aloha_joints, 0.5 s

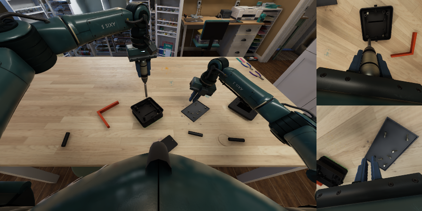R joints 56 35 -50 84 -110 92 46, 537 -186 844, 6 26 -97, -16 -95 -26, 10. L joints 101 14 -94 63 -80 93 -110, 559 66 991, 0 0 -100, -34 94 0, 33. Torso joints 346. Base. Head 0 48. Camera 108 0 1272, 67 0 -74, 0 -100 0
[1.764, 0.236, -1.647, 1.108, -1.391, 1.629, -1.921, 0.30, 0.976, 0.611, -0.873, 1.462, -1.919, 1.610, 0.809, 0.09, 0.346, 0.000, 0.000, 0.000, 0.002, 0.839]

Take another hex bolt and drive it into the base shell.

[1.765, 0.237, -1.646, 1.109, -1.390, 1.630, -1.920, 0.00, 1.070, 0.514, -0.981, 1.230, -2.087, 1.706, 1.069, 0.09, 0.346, 0.000, 0.000, 0.000, 0.003, 0.839]
